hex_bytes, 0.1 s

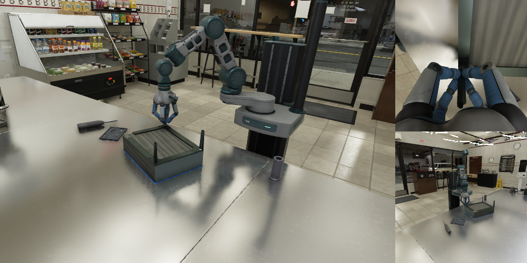R -136 489 1194, 3 100 -1, -99 3 12, 9, tips 0 -15 153, 16 0 153, 0 13 151, -17 0 153. Base. Camera 1358, 2 41 91, 100 -5 0

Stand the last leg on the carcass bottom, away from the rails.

8087F880B800800800FFF800800800800800800800800800800800800800800800
